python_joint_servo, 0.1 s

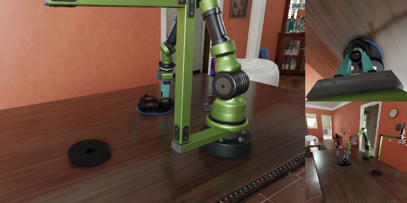R joints -9 20 -13 118 -12 34 -72, 407 -38 837, 22 -11 -97, -87 42 -25, 33. Camera -494 604 1175, 80 -51 -33, -54 -84 0
arm.servo_j([-0.165, 0.347, -0.232, 2.066, -0.203, 0.588, -1.262])
arm.gripper.move(0.033)

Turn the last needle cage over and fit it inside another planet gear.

arm.servo_j([-0.163, 0.361, -0.229, 2.071, -0.195, 0.566, -1.253])
arm.gripper.move(0.000)
